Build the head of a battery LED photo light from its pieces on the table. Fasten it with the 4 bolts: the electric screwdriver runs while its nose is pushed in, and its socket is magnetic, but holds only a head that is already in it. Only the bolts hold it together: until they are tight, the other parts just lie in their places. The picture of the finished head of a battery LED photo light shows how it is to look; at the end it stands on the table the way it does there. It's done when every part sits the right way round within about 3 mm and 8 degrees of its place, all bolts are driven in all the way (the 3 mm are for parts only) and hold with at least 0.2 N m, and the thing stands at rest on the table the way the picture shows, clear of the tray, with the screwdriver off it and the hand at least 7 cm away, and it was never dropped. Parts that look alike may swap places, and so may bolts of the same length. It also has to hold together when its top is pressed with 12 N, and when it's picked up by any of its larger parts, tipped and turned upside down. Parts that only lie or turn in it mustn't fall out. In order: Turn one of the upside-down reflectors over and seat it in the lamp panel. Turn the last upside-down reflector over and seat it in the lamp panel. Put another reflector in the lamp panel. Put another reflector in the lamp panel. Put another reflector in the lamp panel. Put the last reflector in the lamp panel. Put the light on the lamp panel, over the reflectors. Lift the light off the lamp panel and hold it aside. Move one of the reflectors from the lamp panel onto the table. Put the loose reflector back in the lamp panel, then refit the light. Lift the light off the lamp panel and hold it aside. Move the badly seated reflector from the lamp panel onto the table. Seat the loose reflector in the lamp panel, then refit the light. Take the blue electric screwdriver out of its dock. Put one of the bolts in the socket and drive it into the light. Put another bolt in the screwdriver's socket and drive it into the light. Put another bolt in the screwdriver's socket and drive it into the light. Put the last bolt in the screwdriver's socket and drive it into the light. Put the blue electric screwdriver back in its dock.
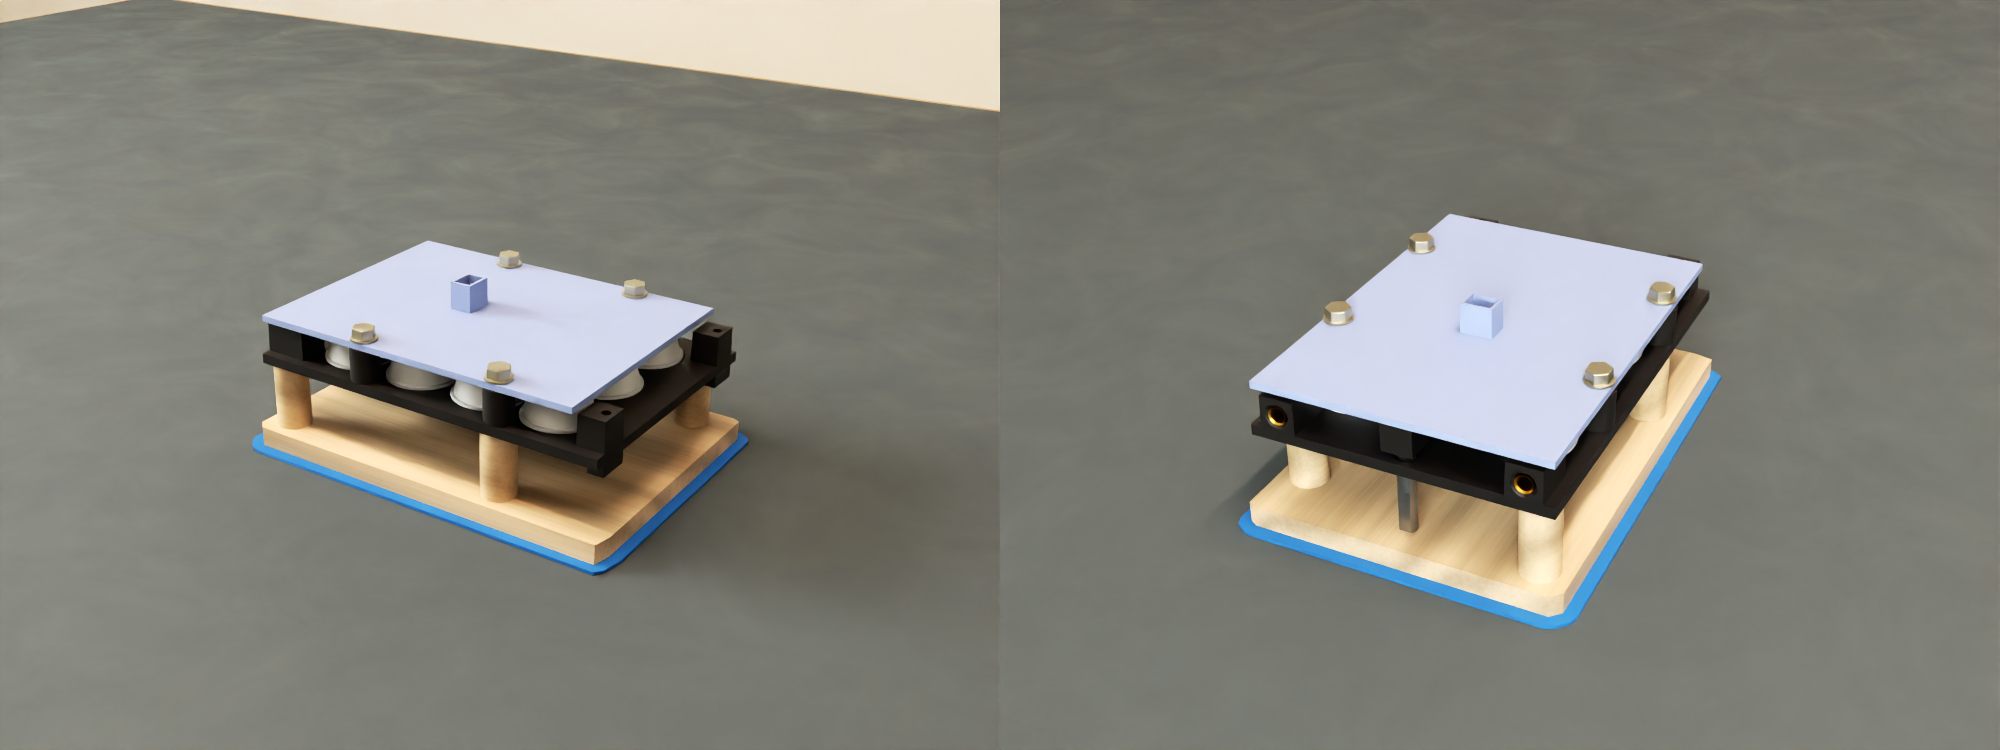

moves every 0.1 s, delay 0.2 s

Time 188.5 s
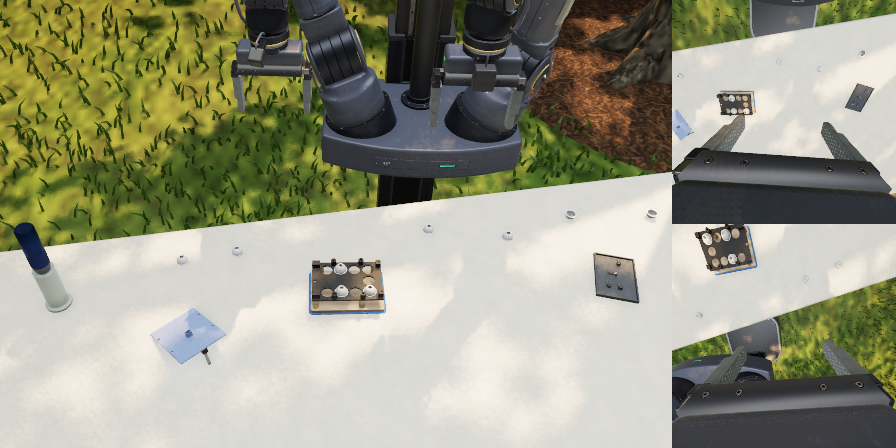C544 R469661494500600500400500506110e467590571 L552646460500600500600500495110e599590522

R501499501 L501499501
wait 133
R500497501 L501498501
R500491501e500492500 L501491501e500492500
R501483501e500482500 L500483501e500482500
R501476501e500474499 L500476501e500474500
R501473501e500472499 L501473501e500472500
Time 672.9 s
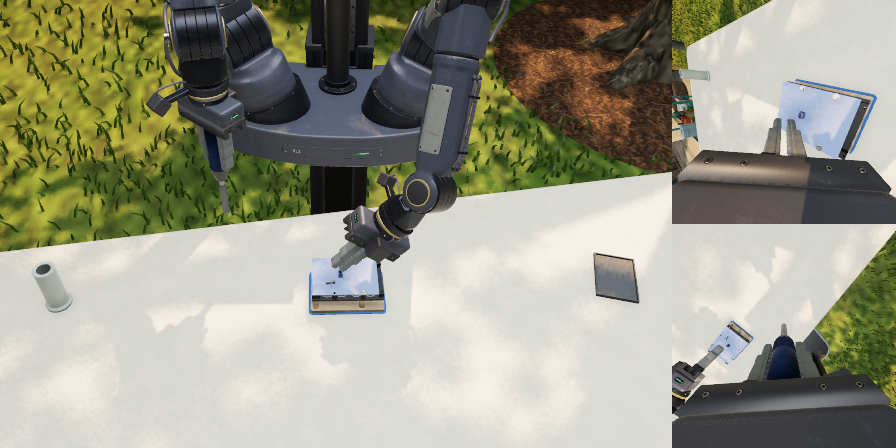C544 R445664459500600500424500565032e432569526 L497707438439579503579561505007e548595476

R488510508 L494499499484525490500e477495508
R496513503 L493498499485526490500
R499509501 L493499499486526489500
L494500499487527489500
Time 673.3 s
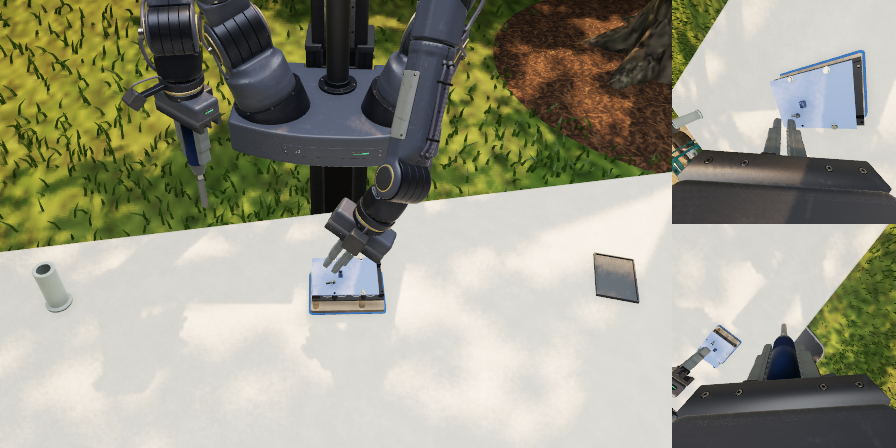C544 R436667464500600500424500565032e427569532 L494707437453588502581544461007e539592479

L496502500489528489500
L497503501489529488500
L497504500490528489500
L498505500492528489500
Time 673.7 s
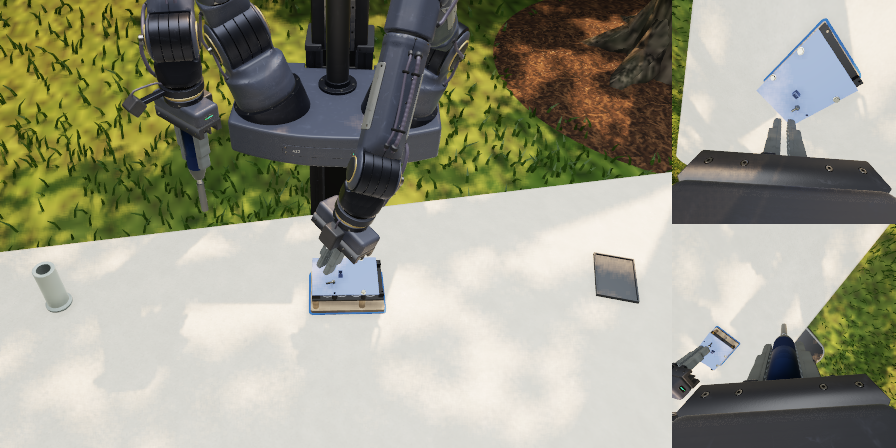C544 R436668464500600500424500565032e427569531 L492708437469595501562521425007e530592482

L500507500494528489500
L502508501495527489500
L502508501496520492500
L501508502498512495500e488506500
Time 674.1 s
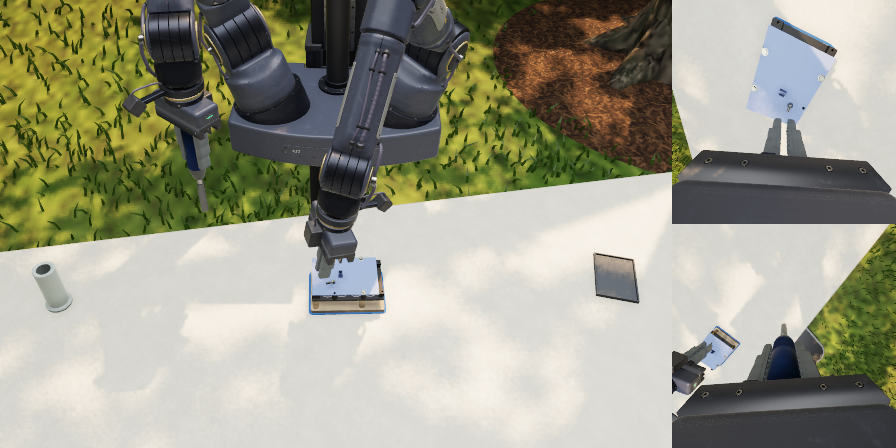C544 R436668464500600500424500565032e427569531 L491710436485599500528504404007e522593484

L501505501499505498500
hold
hold
hold
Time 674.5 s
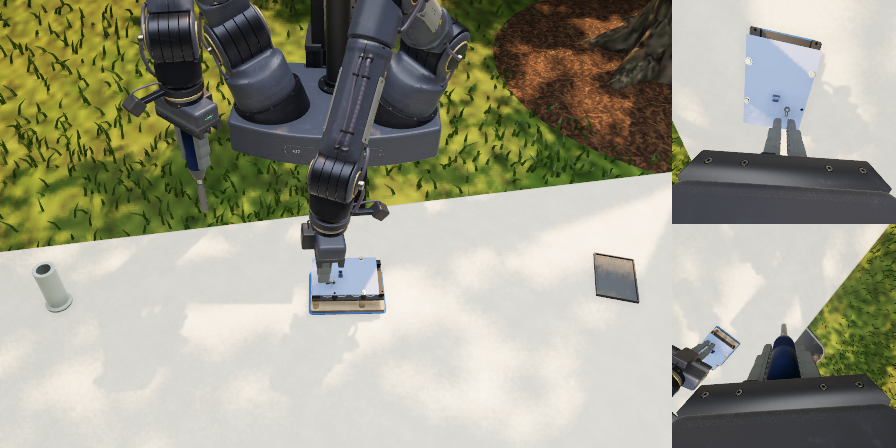C544 R436668464500600500424500565032e427569531 L491713437491600499512500401007e517595484

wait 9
L502501501
L503503501
L504504501
L504504501
L502505501
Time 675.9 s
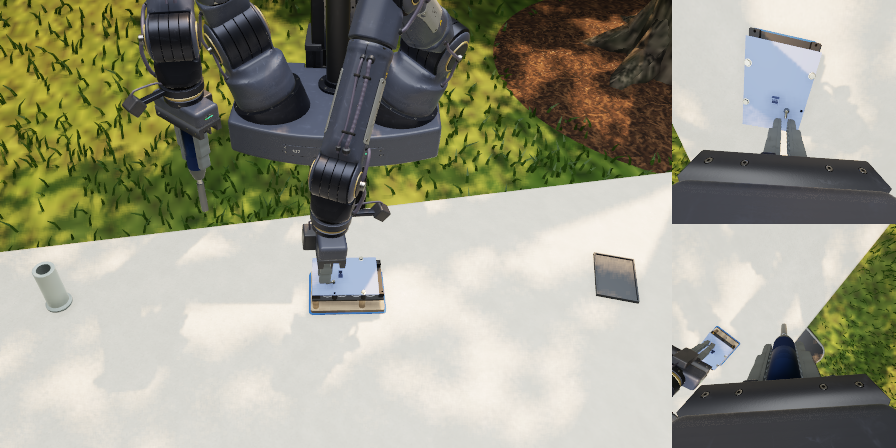C544 R436668464500600500424500565032e427569531 L492714437491600499513500401007e518596484

L501506501
L500504501
L500502500
L500501500
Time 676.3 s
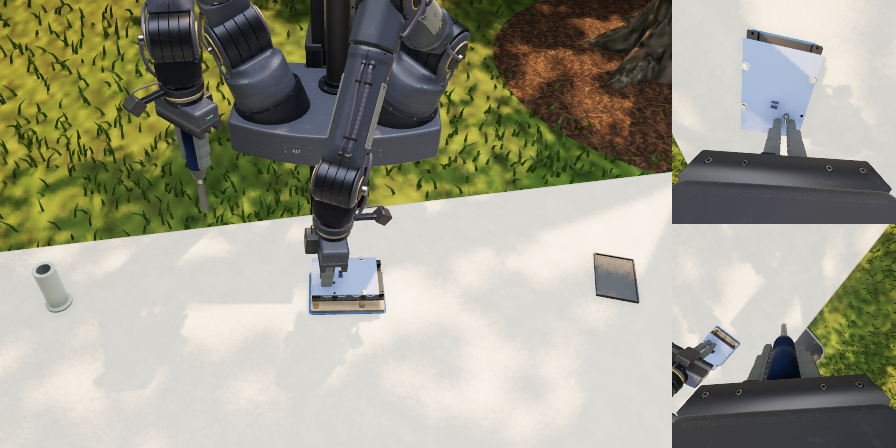C544 R436668464500600500424500565032e427569531 L492716437491600499512500401007e518597482

L501502501
L501503501
L501499501
hold
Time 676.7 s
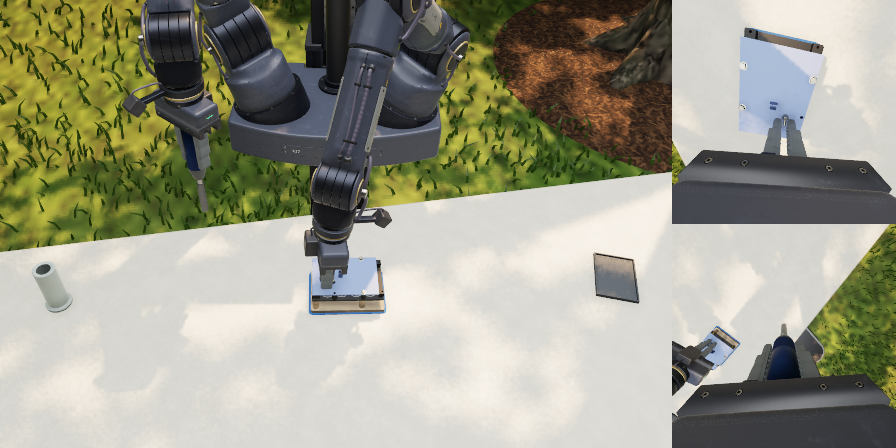C544 R436668464500600500424500565032e427569531 L492717436491600499513500401007e517598482

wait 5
L501500501
L501500501500500500493
hold
hold
hold
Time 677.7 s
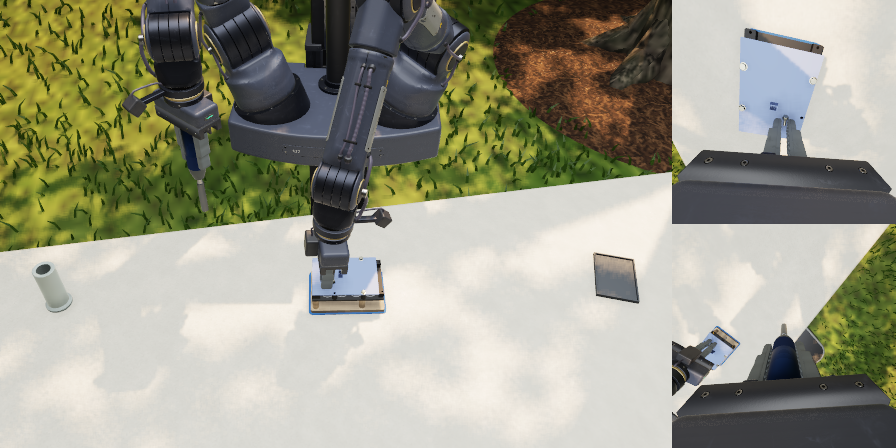C544 R436668464500600500424500565032e427569531 L492717436491600499512500401007e517598482

hold
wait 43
L501499501
L501490500500499501500
L500481500500496502500
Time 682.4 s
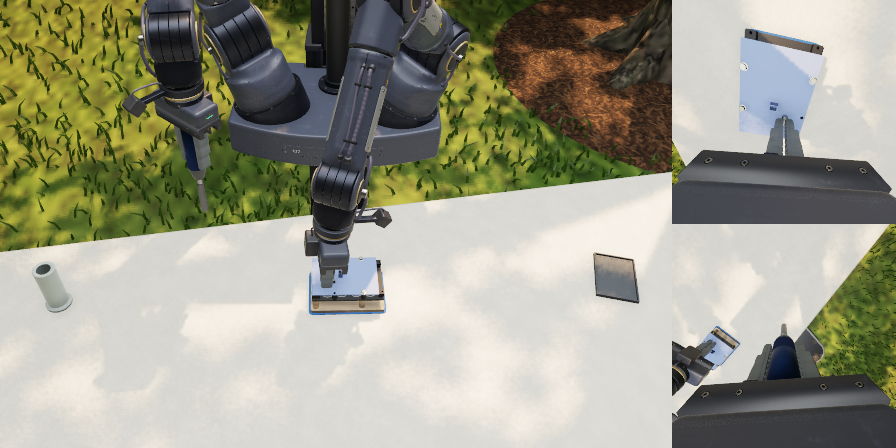C544 R436668464500600500424500565032e427569531 L492717436491600499513500401003e517598482

L500479501502487506500
R502498501 L501484502504477509500
R508498498 L503488501506473511500
R516498495 L506490501507472512500
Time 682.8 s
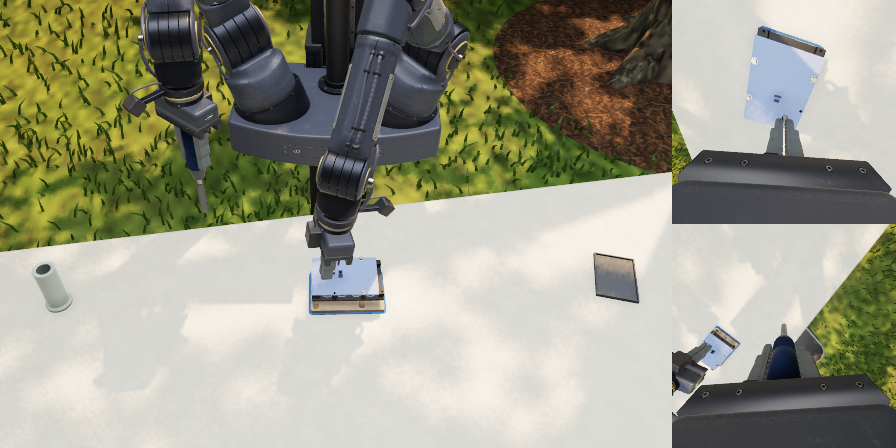C544 R436668464500600500424500565032e427569531 L492711436486599499526503403003e521594484

R529497491 L509494502508472512500
R540496488500499500500 L512496503509473512500
R546497486 L513497503511473512500e525500494
R547497483 L514498502512473511500
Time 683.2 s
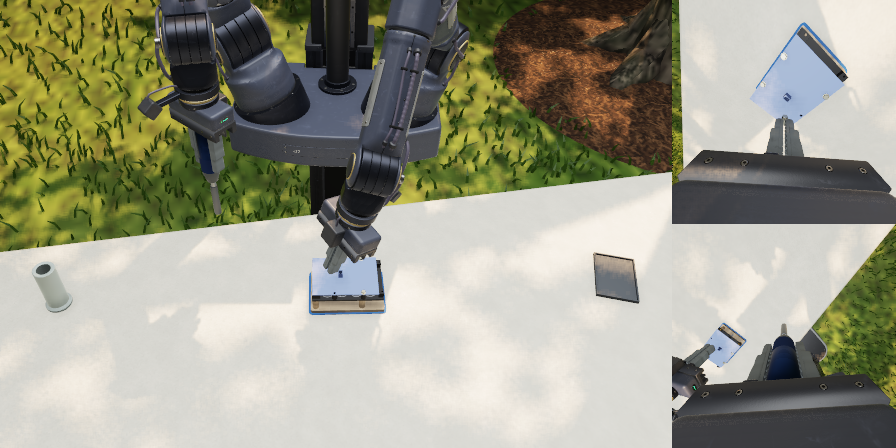C544 R445668461500600500424500565032e430569528 L495708437469595500561520423003e531591483

R546497483 L514499502513475511500
R547497484499499499500 L514498503514475511500
R549497483 L513497503515475511500
R550497483500499500500 L512497502516476511500
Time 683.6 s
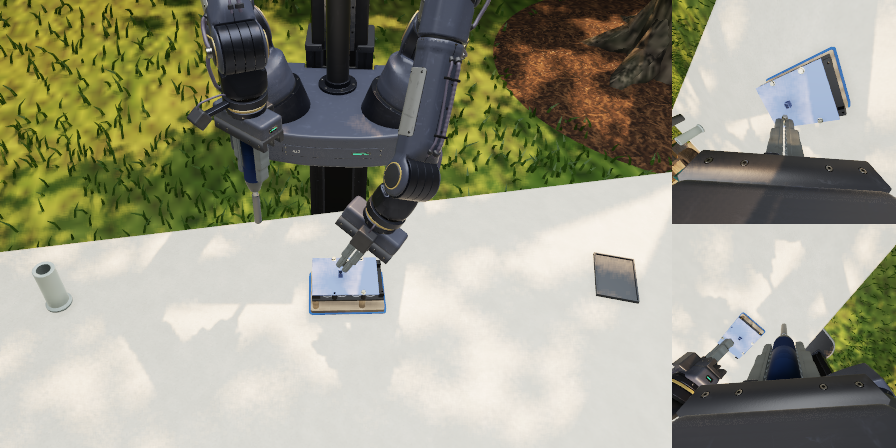C544 R464667454500600500423499564032e440570519 L501707437453588502579543457003e542591480

R549497483500499500500 L513497502517477511500
R548497483 L514497501518477511500
R545496483 L514498502519478511500
R543496484 L514499502520479511500
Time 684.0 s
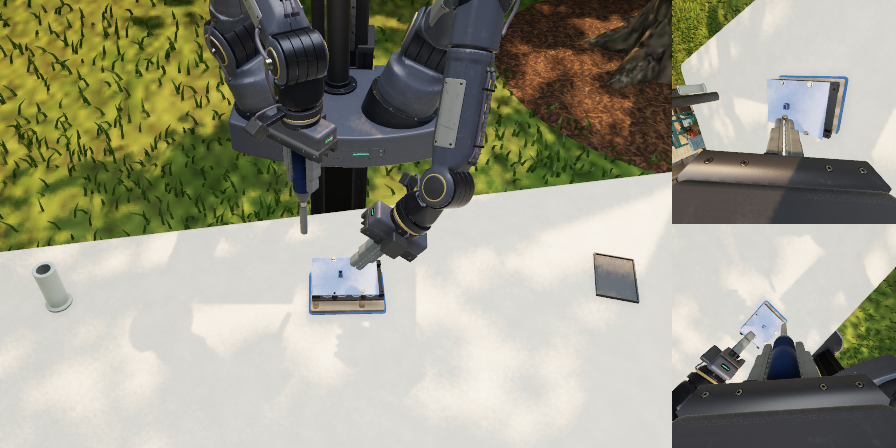C544 R486666446500600501422499563032e452574510 L506706438439579503579561499003e552594478

R534502488500499499500 L514498502521480511500
R523509493 L513497502522481510500
R511513497 L512498502523481510500e510513492
R503513500499500500500 L509499502523483510500
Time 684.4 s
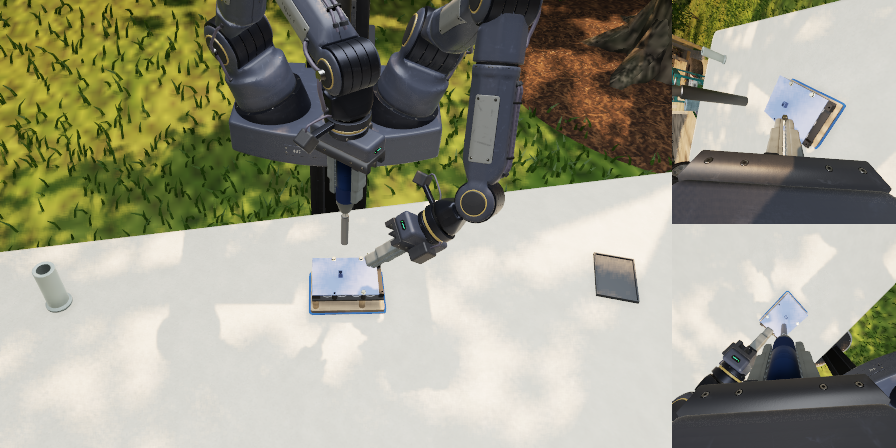C544 R502667440500600501422500562032e464579503 L513705439425567504562567542003e560598476

R499507501 L506500502524484510500
L502502502525484510500
L497503503525486510500
L493505503526487510500
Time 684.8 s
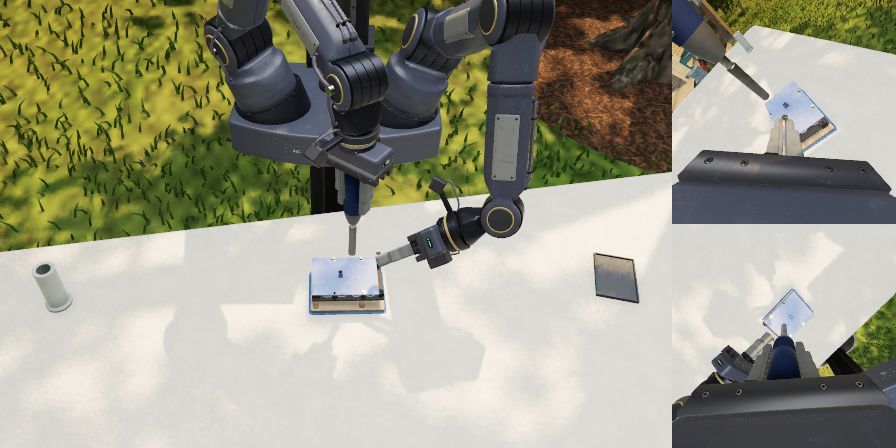C544 R504672439500600500422500562032e467582501 L517705439415553505537552577003e564603472

L490506502526488510500
R499499501 L488507502526489510500
L483507502523491509500
L479507502519493507500
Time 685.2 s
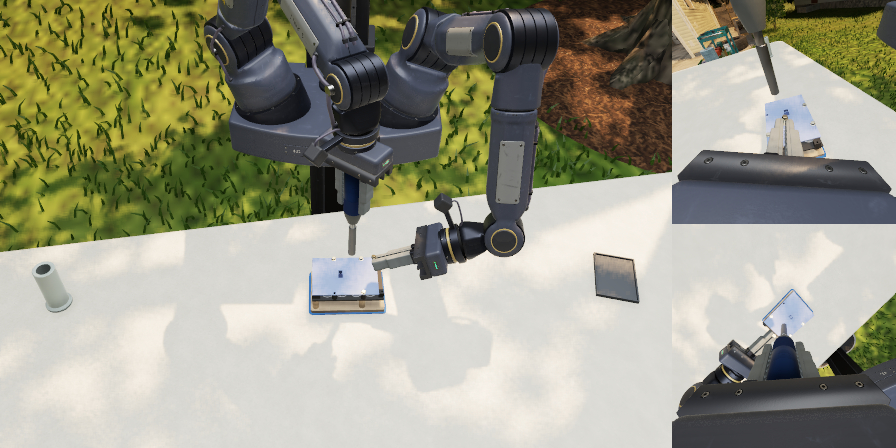C544 R504672439500600500422500562032e467581501 L514708440408538506515522596003e567612468

L479506503511496504500e490514492
L482504503
L489502502
hold
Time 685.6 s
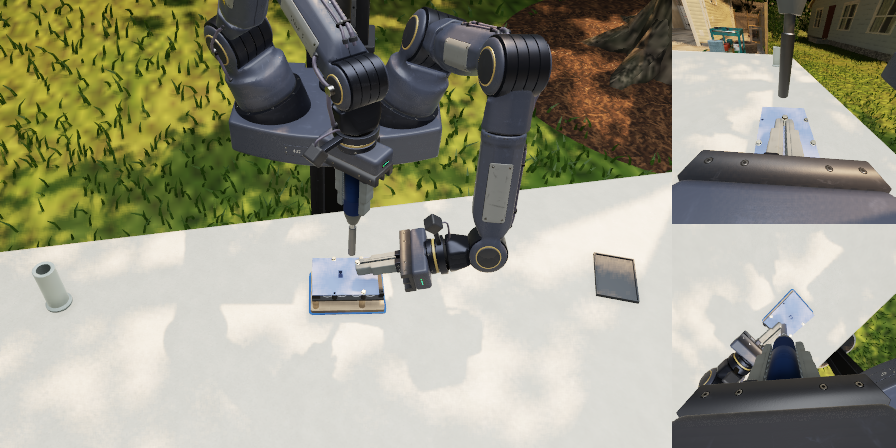C544 R504672439500600500422500562032e467582501 L506711440404528506506500600003e565620464

hold
hold
L500499501
hold
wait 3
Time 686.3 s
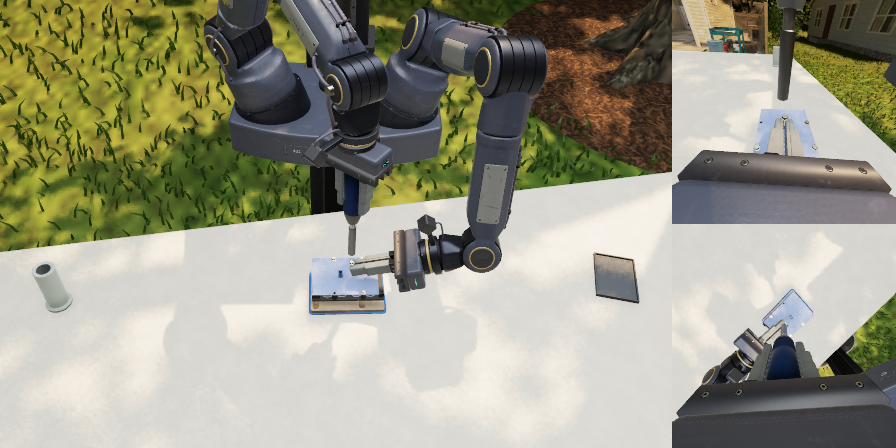C544 R504672439500600500422500562032e467581501 L504711440404528506506500600003e563621463

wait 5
R500504503
R500511504
R500514504
R500510503
R499507503
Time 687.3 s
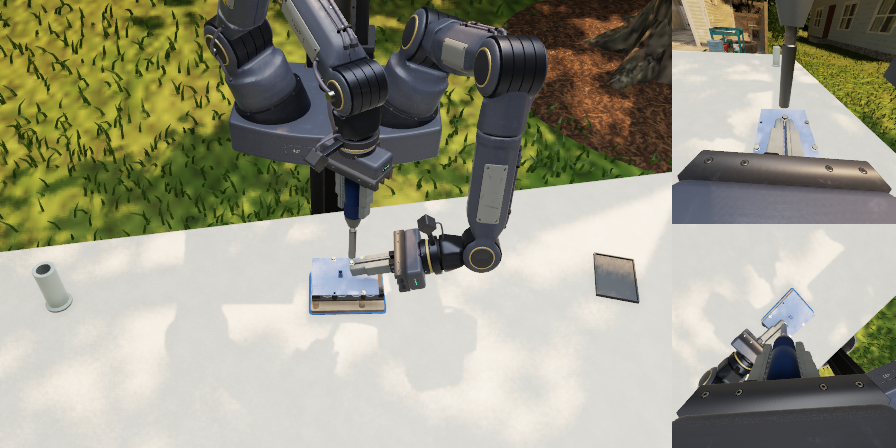C544 R504675440500600500422500562032e467582500 L504711440404528506506500600003e563621463

R499504502
R499502501
hold
hold
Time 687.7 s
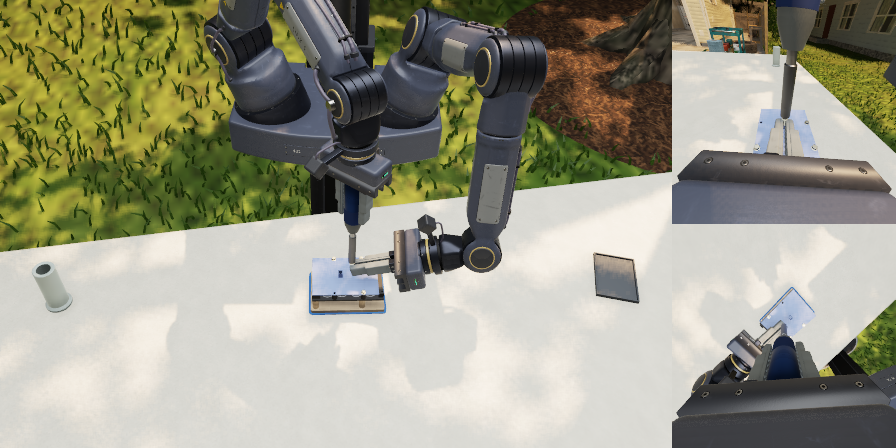C544 R504679440500600500422500562032e468583499 L504711440404528506506500600003e563621463

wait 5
R499499500
R499500497
R500501499
R502501504
R499500506
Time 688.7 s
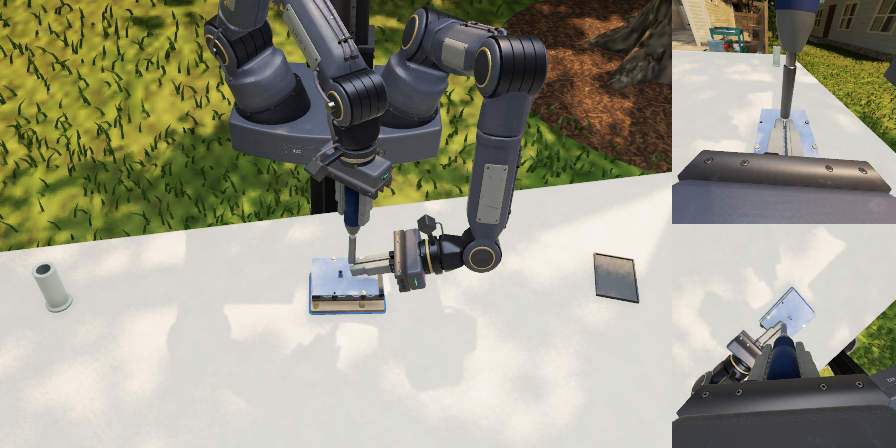C544 R504679440500600501422500562032e468583499 L504711440404528505506500600003e563621463

R495499503500500499500 L499497501
R495500499
R501501497
R503501500
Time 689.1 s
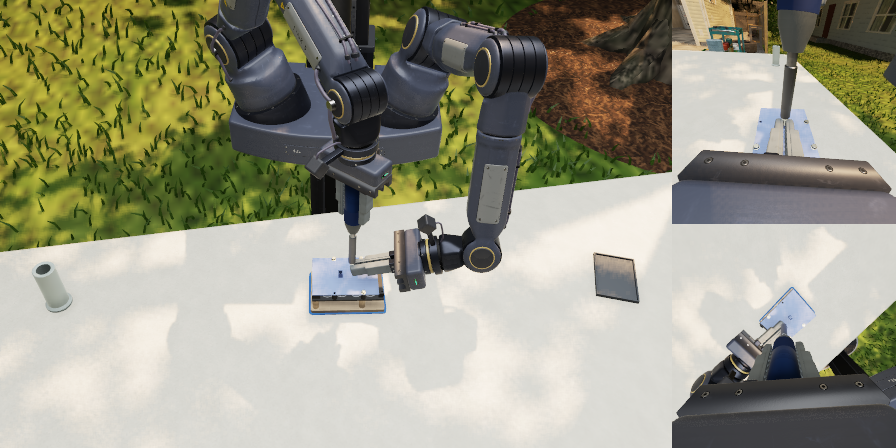C544 R504679441501600500422501562032e468582500 L504712440404528506506500600003e563621463

R501500506
R497500505
R495500499
R497500497
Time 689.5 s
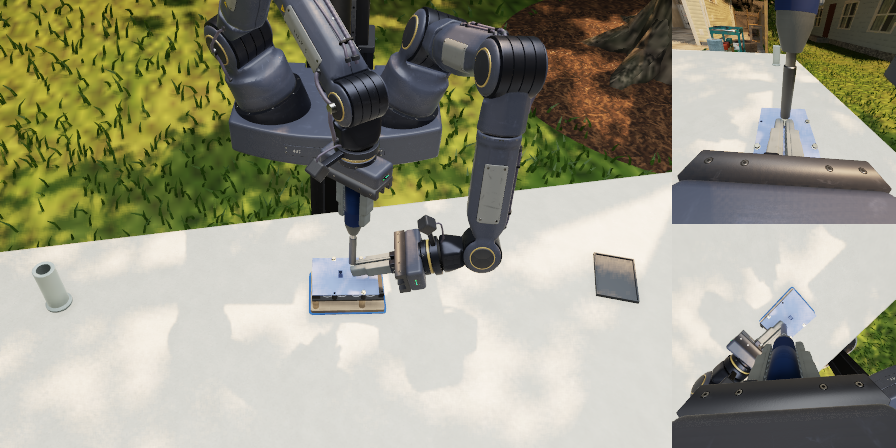C544 R505679440500600500422500562032e468583499 L504712440404529506506500600003e563621463

R500501500
R501501503499493501500
R501500503499481501500
R499500501500473500500
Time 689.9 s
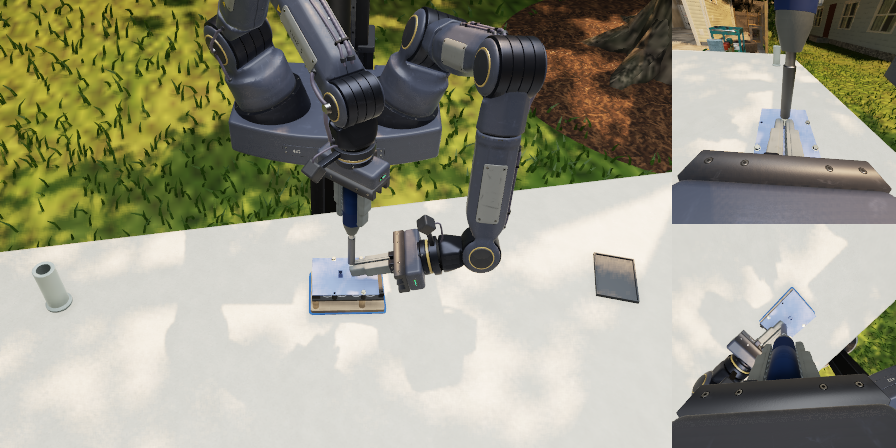C544 R504679440501600501422500562032e467583499 L504712440404529505506500600003e563621463

R499500501500472499500
R499500501500471499500
R500500501500471500500
R500499501500472500500
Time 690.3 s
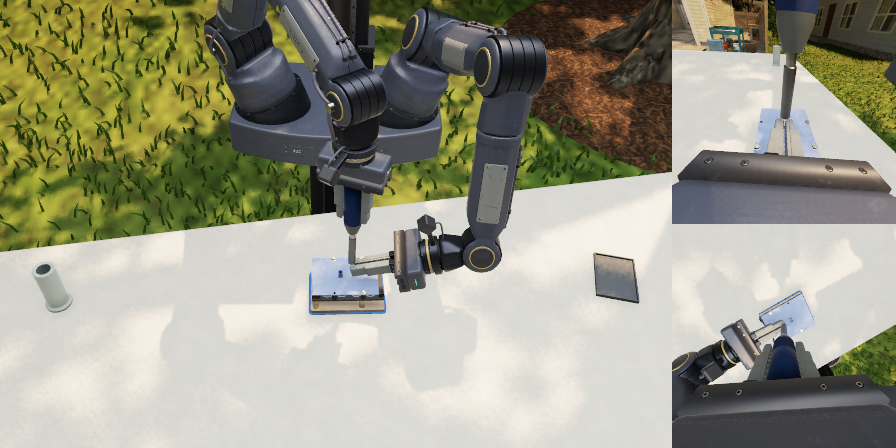C544 R504679440501600500406501533032e465583498 L504711440404528506506500600003e563621463

R500500501500472500500
R499500501500472499500
R499499501500472499500
R499499501500473499500
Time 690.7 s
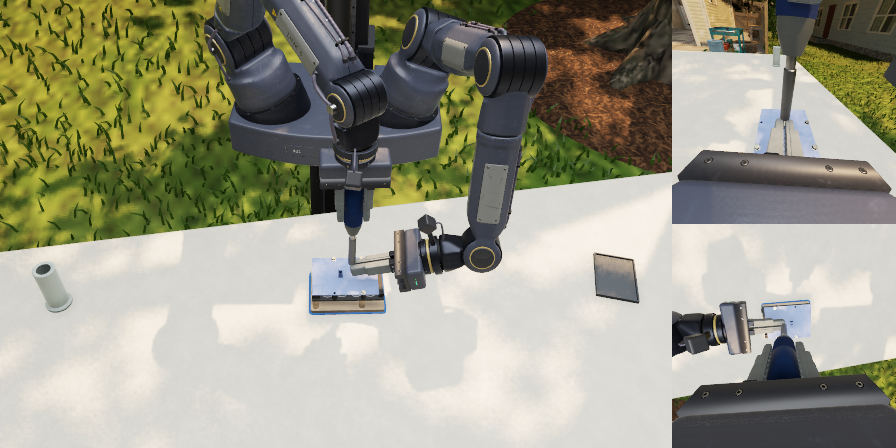C544 R504680440500600500400500491032e462584495 L504711440404528505506500600002e563621463

R500500501500472500500
R500500501500479500500
hold
R500499502500498499500
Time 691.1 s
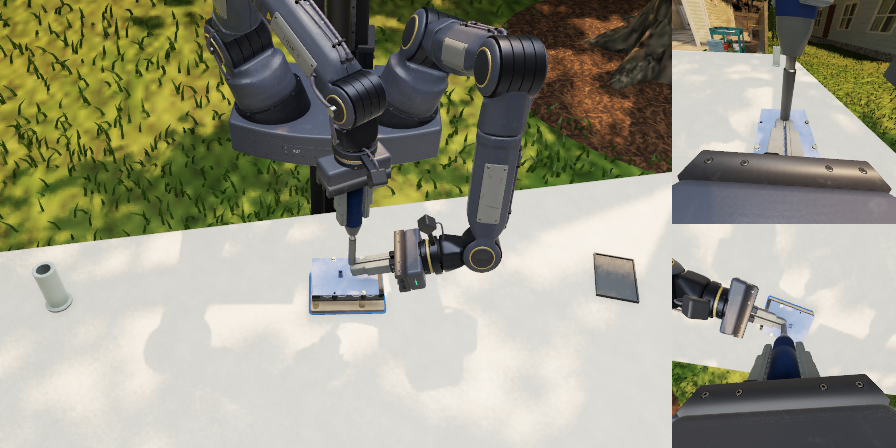C544 R504680440500600501412501452032e459585493 L504711440404528505506500600002e563621463

hold
hold
hold
hold
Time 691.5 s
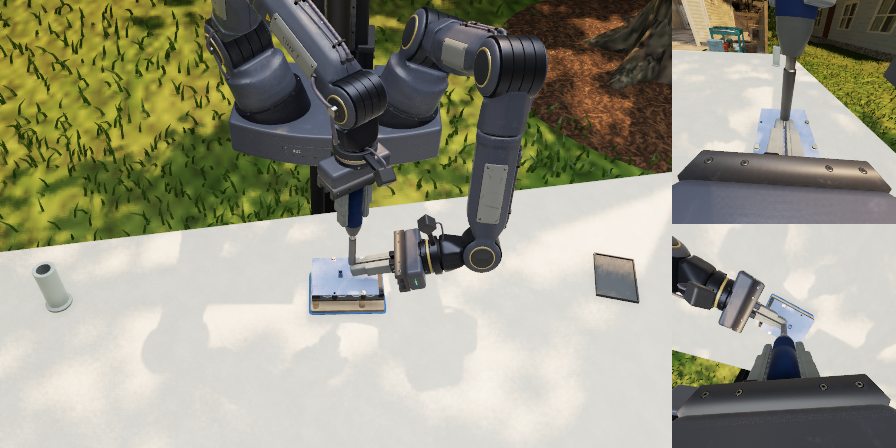C544 R504680440500600501417501445032e458585493 L504711440404528506506500600003e563621463

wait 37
L499499501500500500515
L499499501500500500506
hold
hold
hold
R498493501
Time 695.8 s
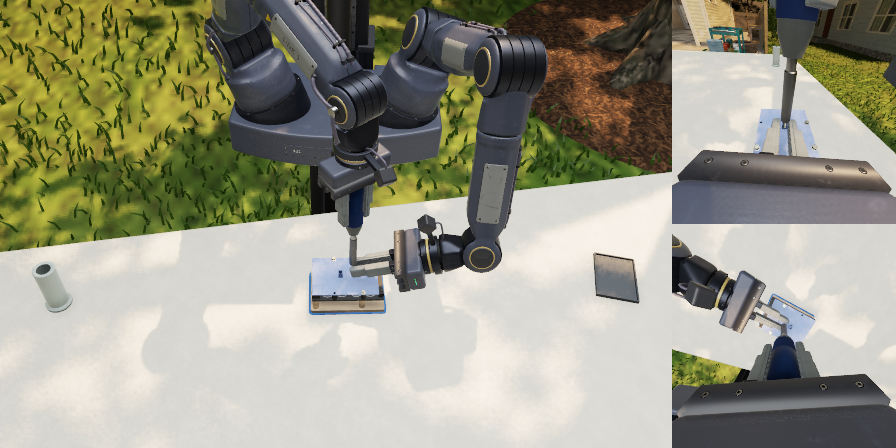C544 R504680440501600501417501445032e458585493 L504711440404528506506500600008e563621463

R497486500
R497481499
R497482497
R491488489
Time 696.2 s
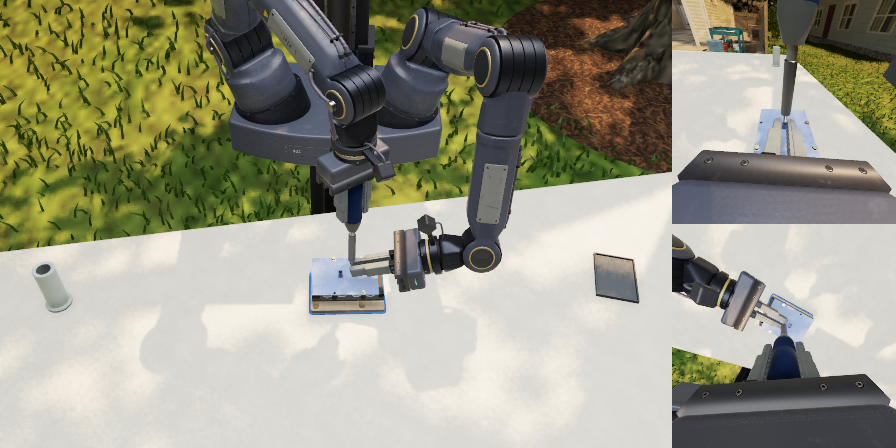C544 R504676440501600501417501445032e457585493 L504711440404528506506500600007e563621463

R484496480500500501500
R482507478
R486517483
R492519491
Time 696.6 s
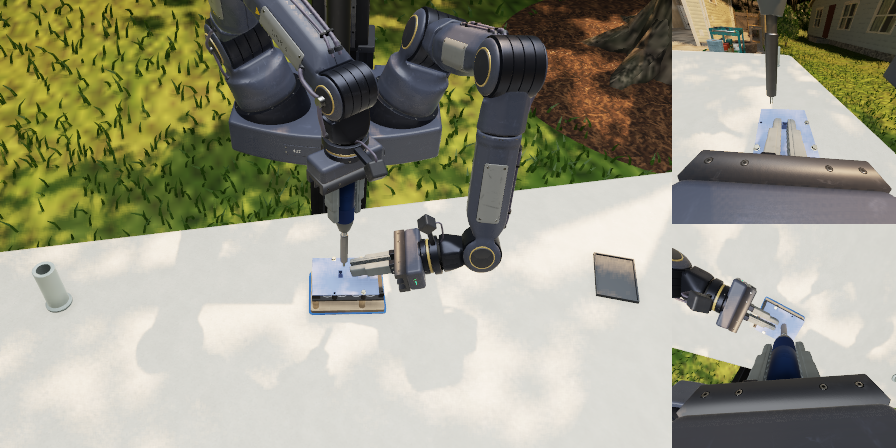C544 R499673434500600501417501445032e455585493 L504711440404528506506500600007e563621463

R497515498
R499508501
hold
hold
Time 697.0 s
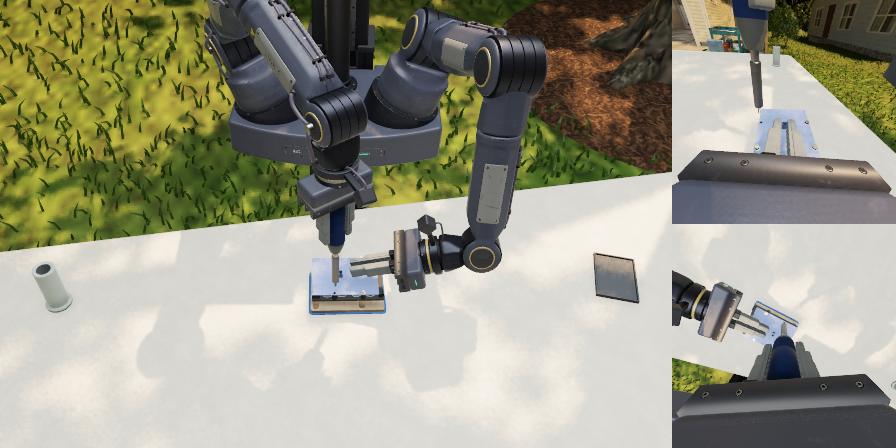C544 R497681430500600501417501445032e455589488 L504711440404528506506500600007e563621463

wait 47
R500499501
R499503502
R498506503
R498507503
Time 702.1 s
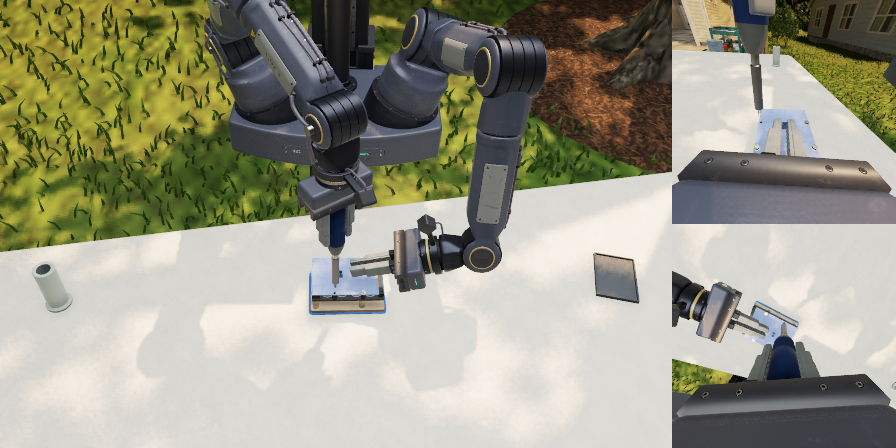C544 R497681430500600501417501445032e456589488 L504711440404528506506500600007e563621463

R499506502
R499504501
R499502501
R499500501
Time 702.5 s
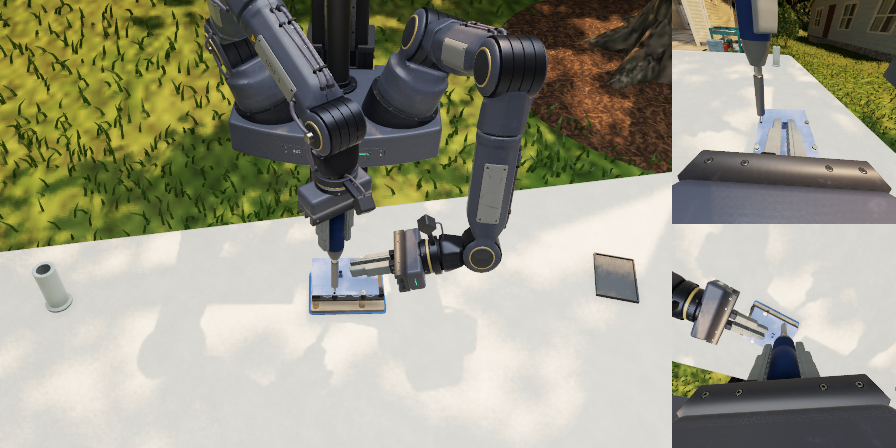C544 R496685431500600501417501445032e456590487 L504711440404528506506500600007e563621463

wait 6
R500499501
R500500501
R500500501
R500500501
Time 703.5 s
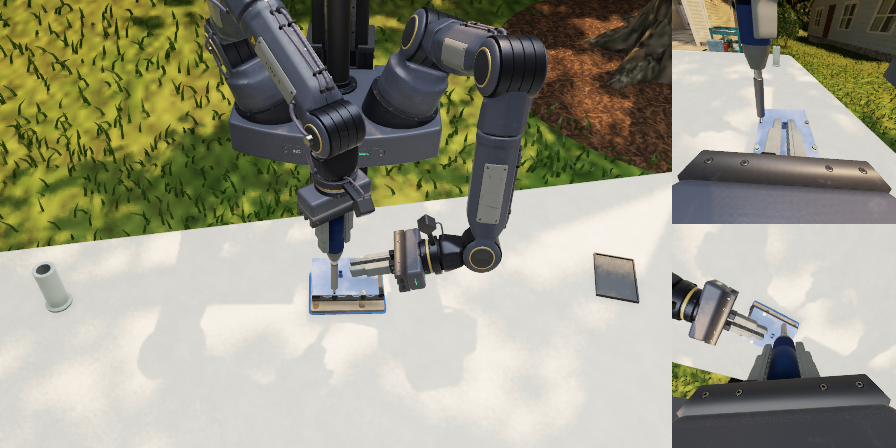C544 R496686431500600501417501445032e456590487 L504711440404528506506500600007e563621463

R500500502
R499500503
R498500503
R497500501500500500500
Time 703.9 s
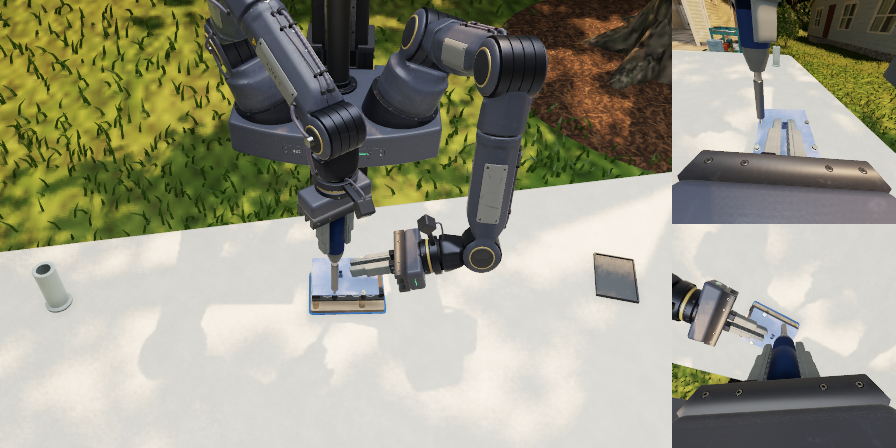C544 R496686431500600501417500445032e456591487 L504711440404528506506500600007e563621463

R497499499
R499499499
R501500499500500501500
R502500500
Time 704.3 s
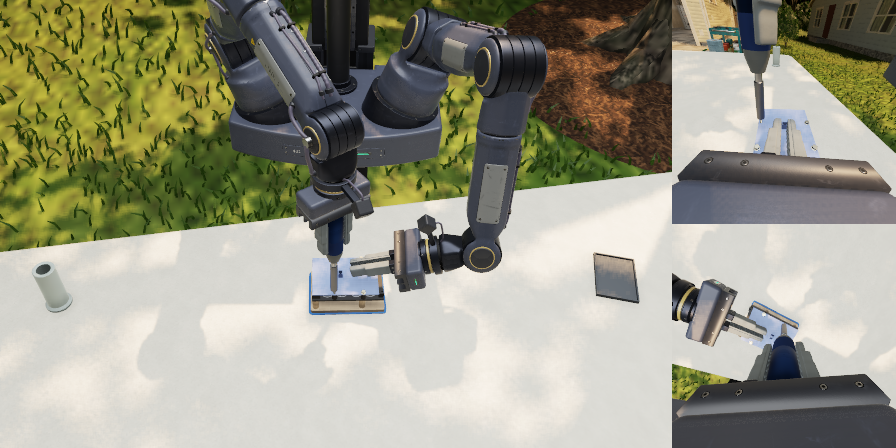C544 R496687431500600501417501445032e456590487 L504711440404528506506500600007e563621463

R502499502
R500499504
R499499503
R498499502
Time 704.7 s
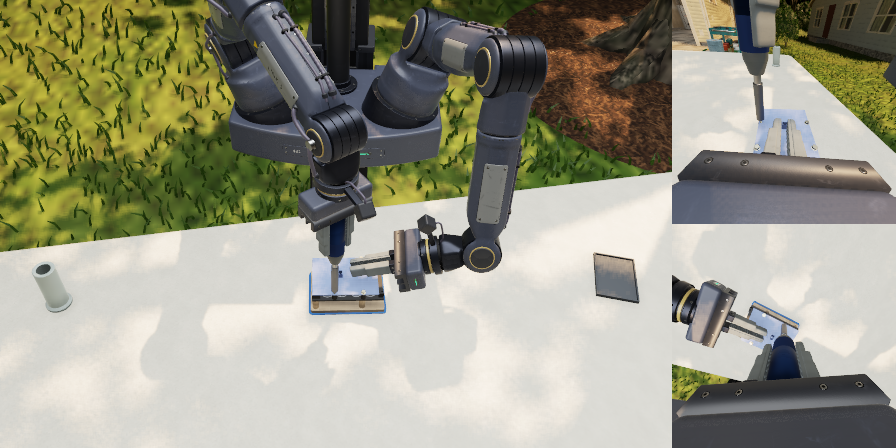C544 R497687431499600501417500445032e457591486 L504711440404528506506500600007e563621463

R498500501
hold
hold
hold
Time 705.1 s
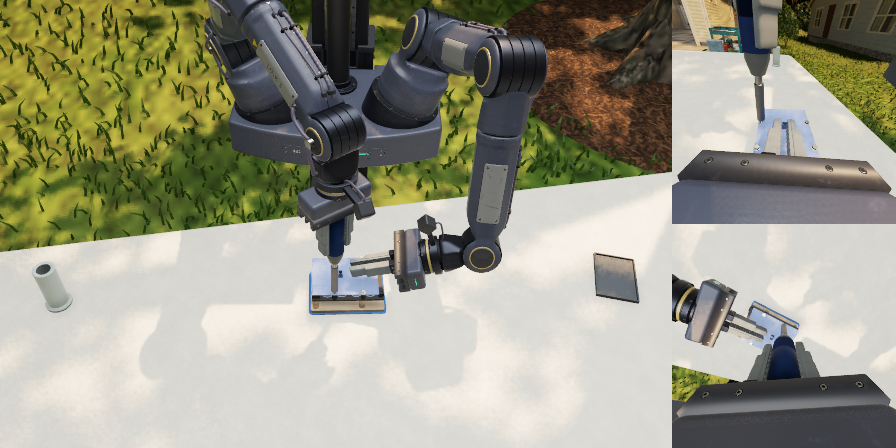C544 R496688431500600500417500445032e456591487 L504711440404528506506500600007e563621463

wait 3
R499499501
R499501501
R499503501
R499504501
R499504501
hold
hold
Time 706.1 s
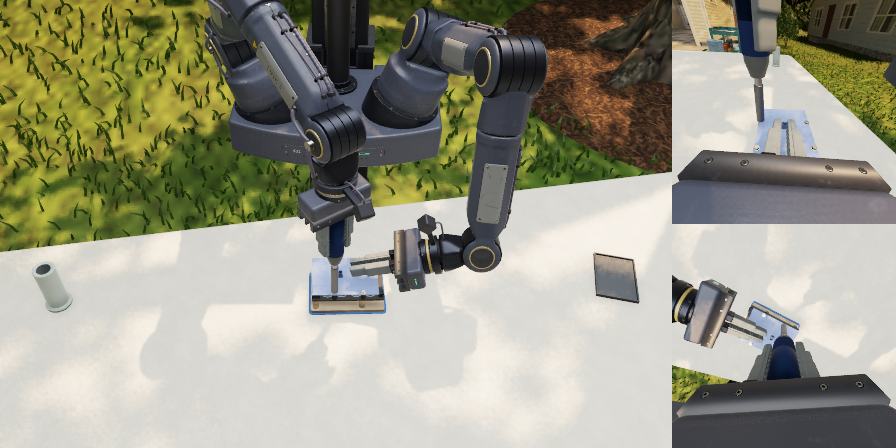C544 R496688431500600500417500445032e456591486 L504711440404528506506500600007e563621463

hold
hold
R499503502
R499504502
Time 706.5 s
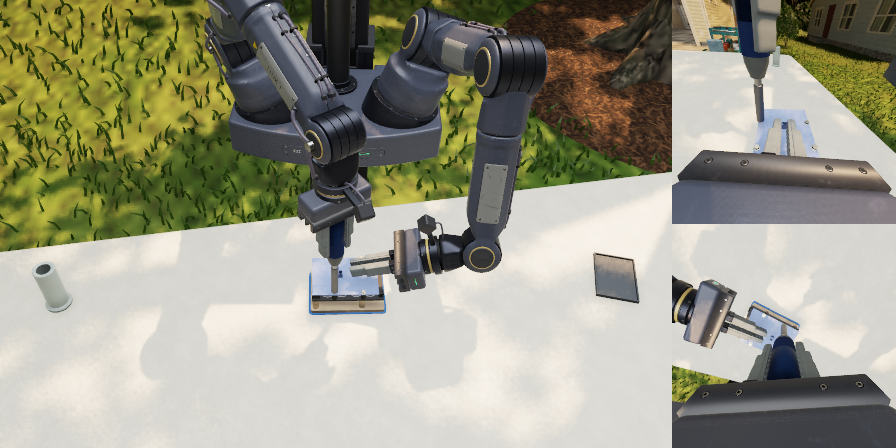C544 R496688431500600501417500445032e456591486 L504711440404528506506500600007e563621463

L499501501500500499500
R499504501 L499507500500500495500
R499504501 L499511500500500493500
L498508500
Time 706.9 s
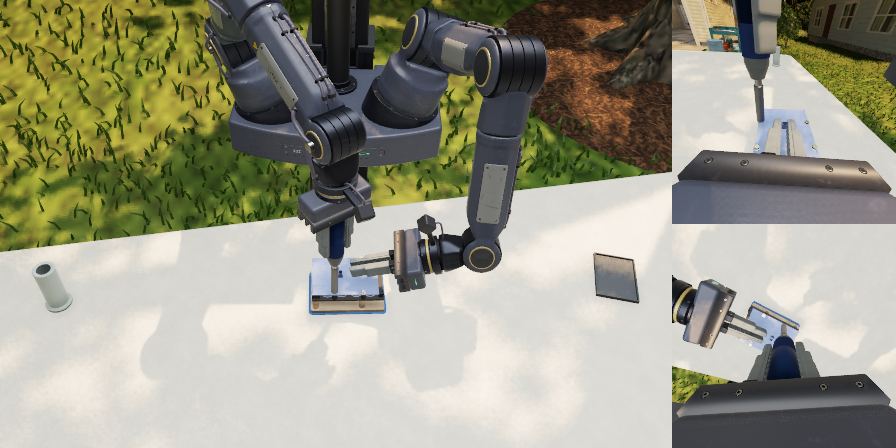C544 R496689431500600500417500445032e457591486 L504712440404529506506500600007e563621463

R499504502 L499505501500500498500
hold
R499504501 L500500501
hold
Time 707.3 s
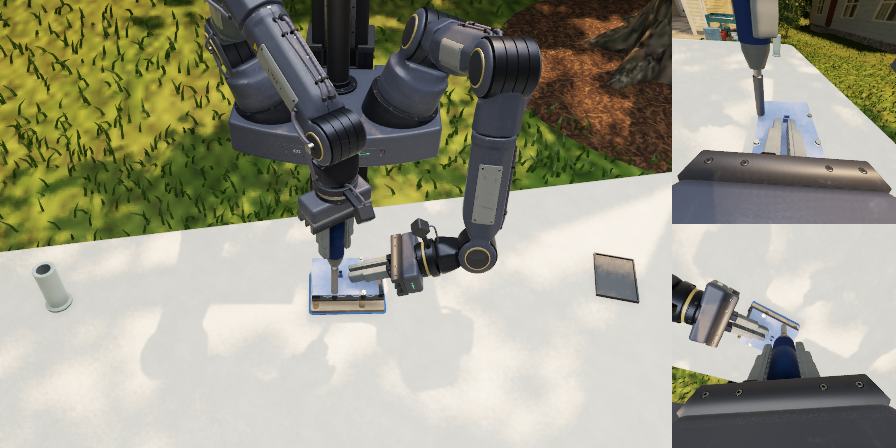C544 R496689431500600501417500445032e457592486 L504715440406535506506500600007e561621463

R499504501
R499504502
hold
R499504501
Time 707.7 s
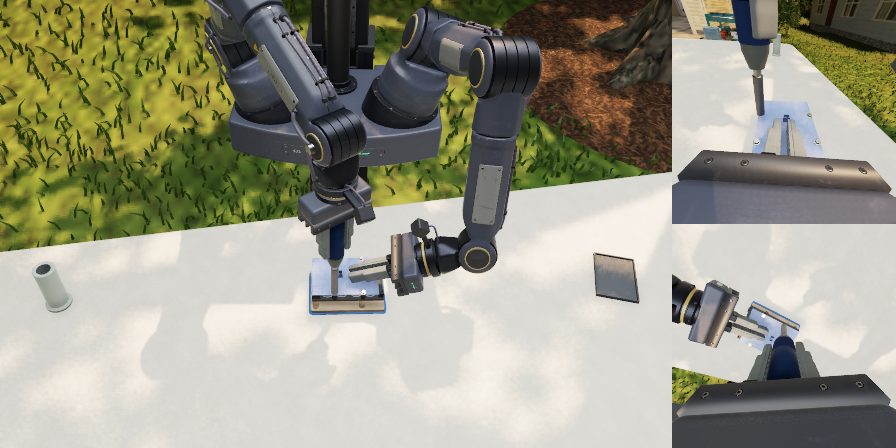C544 R496689431500600501417500445032e457592486 L504715440406535506506500600007e561621463

hold
R499504501
R499504502
hold
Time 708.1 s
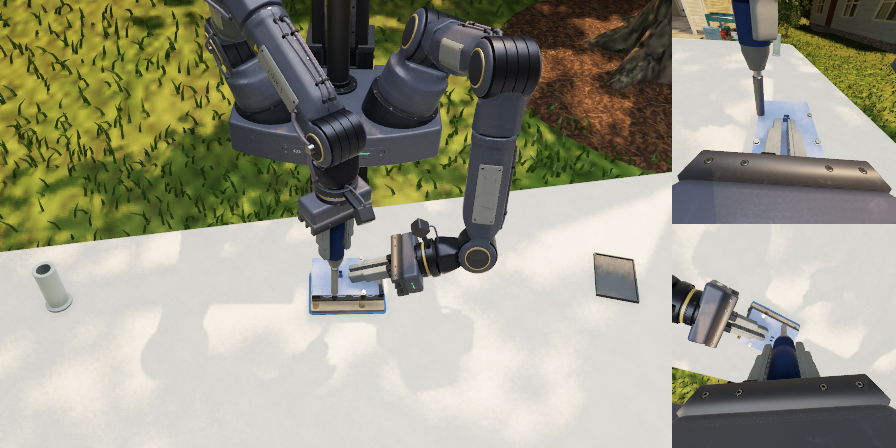C544 R496690431500600501417500445032e457592486 L504715440406535506506500600007e561621463

R499504501
hold
R499504501
R499504502
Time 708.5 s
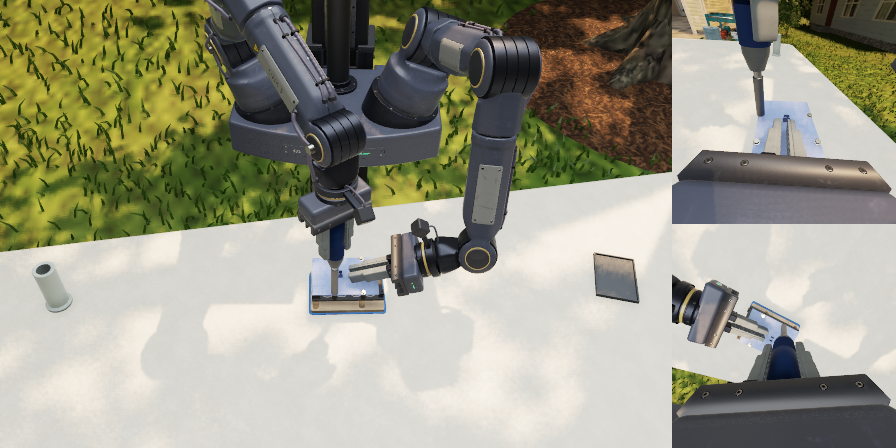C544 R496690431500600500417500445032e457592486 L504715440406535506506500600007e561621463

R499505502
hold
hold
hold
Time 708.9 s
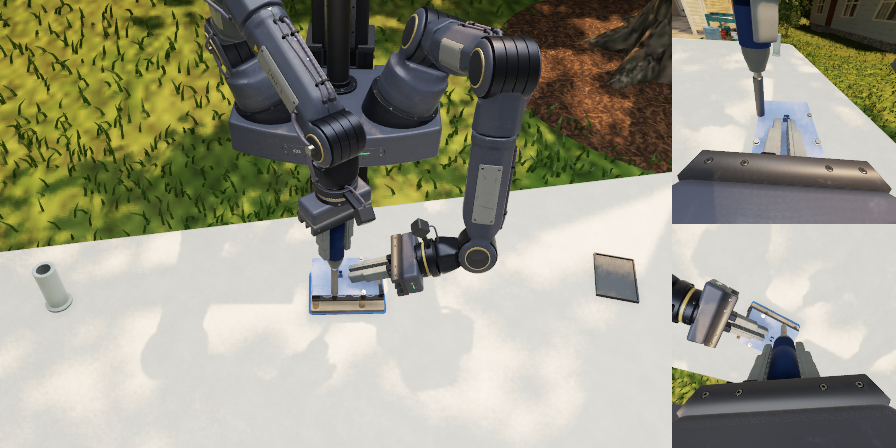C544 R496690431500600500417500444032e457592486 L504715440406535506506500600007e561621463

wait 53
R498503501
R498498502
R498492502
R498488502
R498479502
